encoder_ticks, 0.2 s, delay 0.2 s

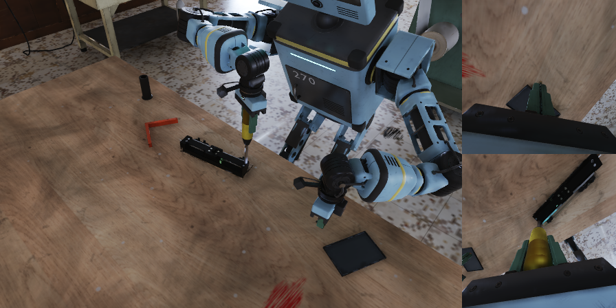R joints 134 19 -93 103 -76 89 105, 450 -30 213, 0 0 -100, -37 -93 0, 35. L joints 88 50 -57 103 72 -101 143, 507 297 72, -1 0 -100, -99 -13 1, 2. Torso joints 369. Base. Camera 1111 494 879, -54 -49 -68, -67 74 1
3578,2262,990,3216,1180,3061,3244,35,3047,2622,1395,3223,2871,899,3672,2,369,0,0,2048

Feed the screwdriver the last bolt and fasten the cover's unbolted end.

3576,2262,989,3216,1179,3059,3244,25,3039,2514,1451,3122,3027,955,3391,0,369,0,0,2048
